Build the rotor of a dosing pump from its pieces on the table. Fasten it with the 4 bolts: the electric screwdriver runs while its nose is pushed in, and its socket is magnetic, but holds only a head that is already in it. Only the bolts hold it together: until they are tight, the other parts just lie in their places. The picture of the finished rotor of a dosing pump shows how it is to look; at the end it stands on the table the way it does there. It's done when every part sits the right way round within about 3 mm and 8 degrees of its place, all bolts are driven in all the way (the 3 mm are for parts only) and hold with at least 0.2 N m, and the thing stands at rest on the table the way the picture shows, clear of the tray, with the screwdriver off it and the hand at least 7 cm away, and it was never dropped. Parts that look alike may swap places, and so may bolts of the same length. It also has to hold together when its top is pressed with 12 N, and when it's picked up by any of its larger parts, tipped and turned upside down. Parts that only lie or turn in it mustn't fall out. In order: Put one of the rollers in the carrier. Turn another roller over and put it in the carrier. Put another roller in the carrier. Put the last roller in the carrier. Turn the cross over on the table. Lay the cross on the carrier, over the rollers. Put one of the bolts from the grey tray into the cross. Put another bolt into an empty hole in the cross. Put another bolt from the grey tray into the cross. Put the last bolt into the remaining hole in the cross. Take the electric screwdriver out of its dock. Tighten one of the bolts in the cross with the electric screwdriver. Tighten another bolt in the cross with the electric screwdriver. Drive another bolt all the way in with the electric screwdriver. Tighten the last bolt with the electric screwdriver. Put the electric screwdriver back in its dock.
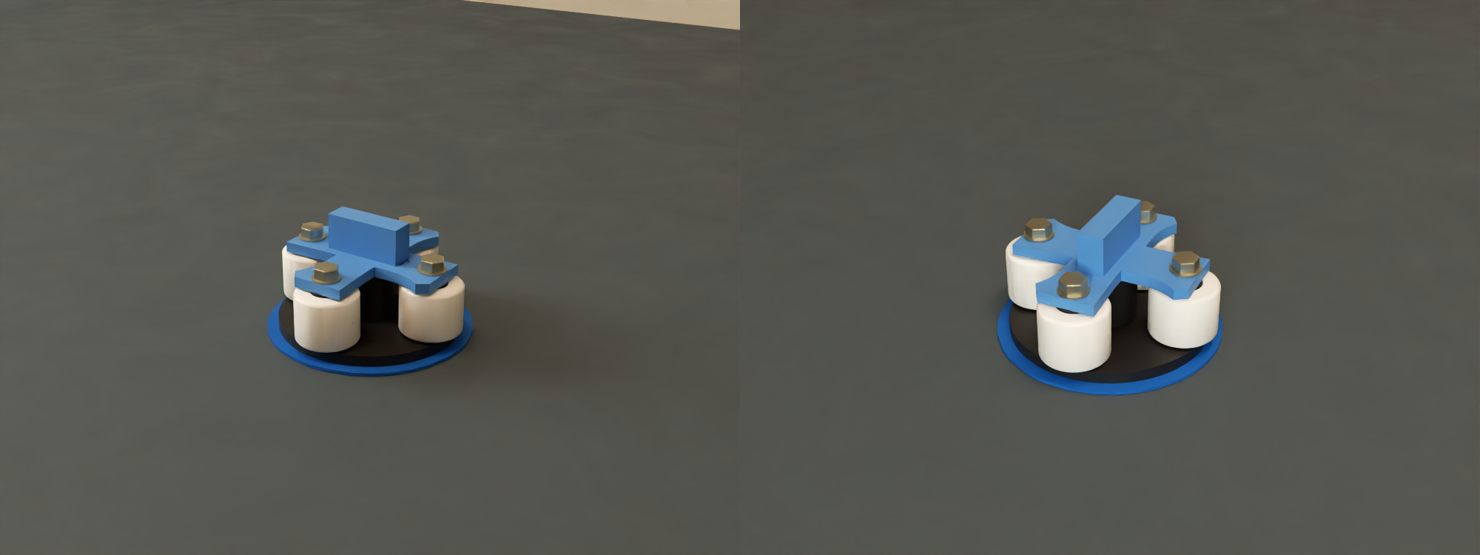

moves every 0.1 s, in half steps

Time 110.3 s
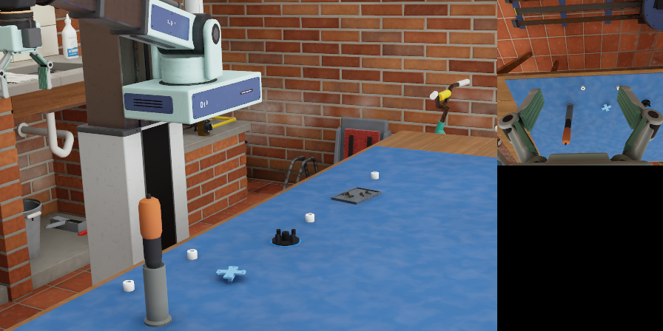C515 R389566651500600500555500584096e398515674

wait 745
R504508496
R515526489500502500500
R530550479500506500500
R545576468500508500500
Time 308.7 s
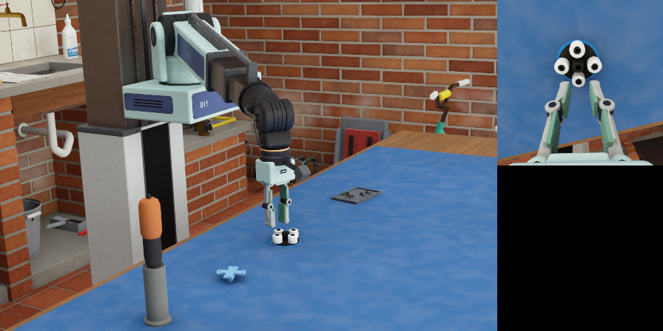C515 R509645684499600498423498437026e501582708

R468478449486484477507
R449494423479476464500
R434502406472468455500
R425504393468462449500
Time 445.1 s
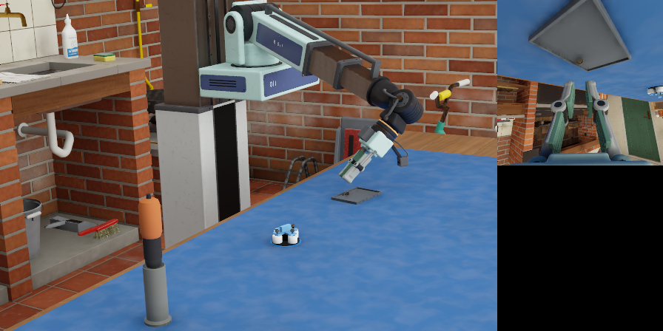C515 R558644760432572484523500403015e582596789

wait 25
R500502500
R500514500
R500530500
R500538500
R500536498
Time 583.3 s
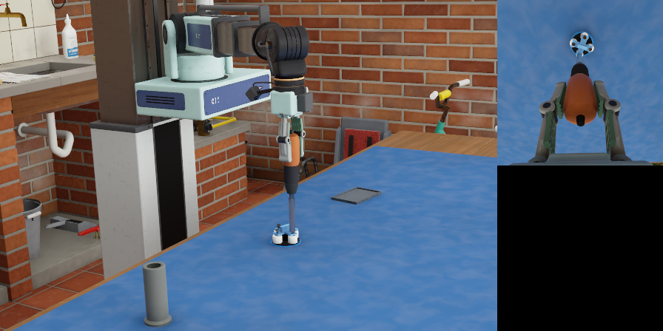C515 R519607676501600500555499584037e510551699

hold
R500508502
hold
hold
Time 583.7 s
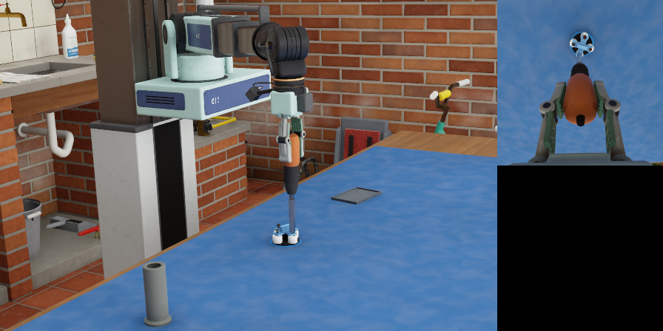C515 R519607676501600500555499584037e510551699

hold
hold
hold
R500508500
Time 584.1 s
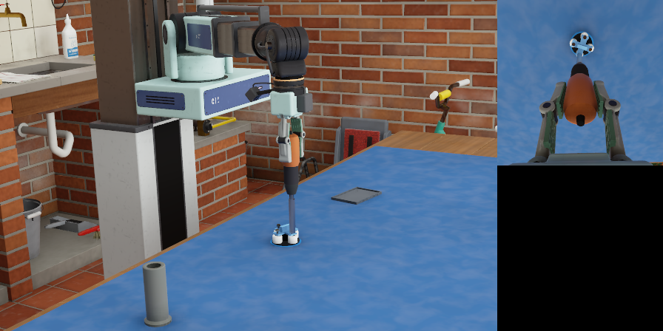C515 R519607676501600500555499584037e510551699

hold
hold
hold
hold
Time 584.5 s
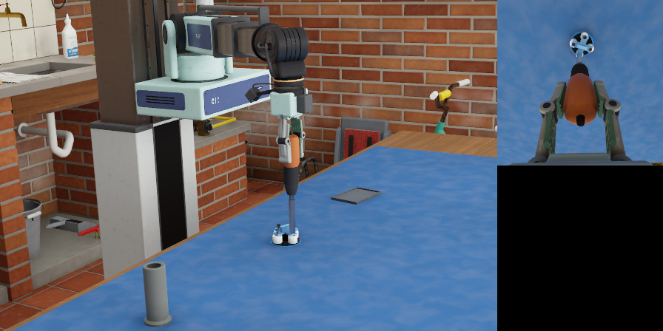C515 R519607676501600500555499584037e510551699

hold
hold
hold
R502508502500502500500
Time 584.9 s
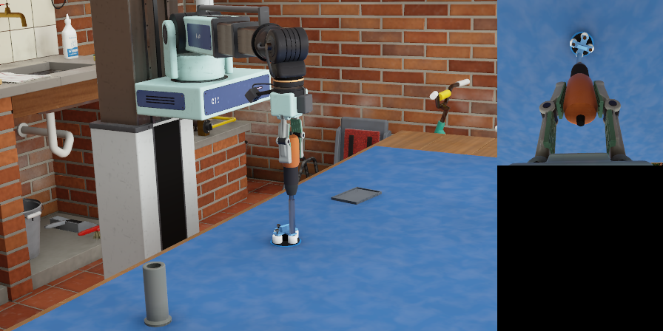C515 R519608676501600501554499584037e510551699

R502506502
hold
hold
R500506500
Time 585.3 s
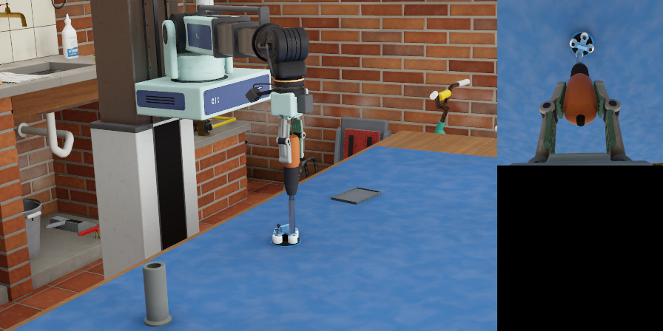C515 R519608676501600500555500584037e510551699

hold
hold
hold
hold
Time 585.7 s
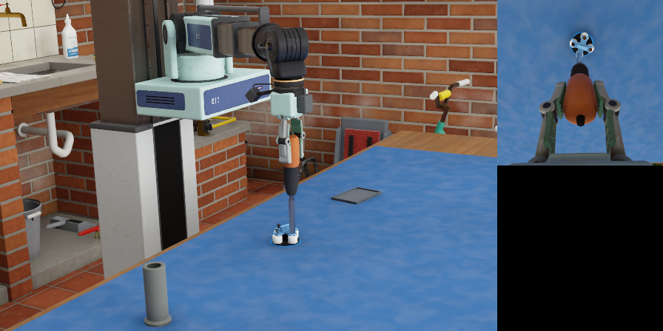C515 R519608676501600500555500584037e510551699

hold
hold
hold
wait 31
R504504498504500502500
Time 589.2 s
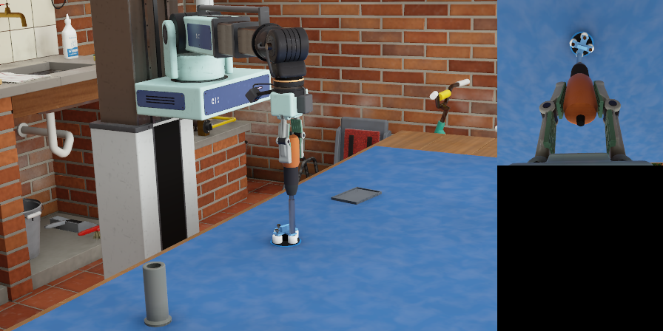C515 R519608676501600500555499584037e510551699

R515500493507500509500
R530498485511500517500
R546500478516500528500
R557506471521500536500
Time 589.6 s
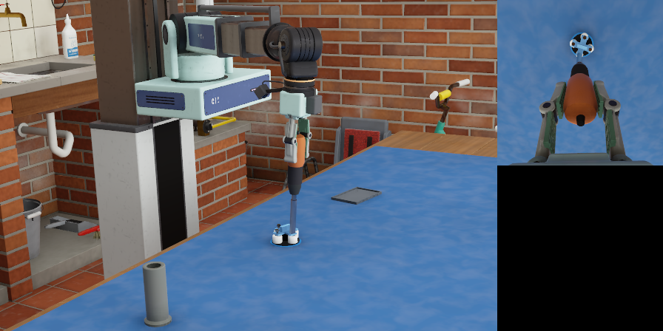C515 R523607674492600504555501584037e518551694

R565512468522500540500
R567518466524500540500
R565522466522500540500
R557522469519502534500
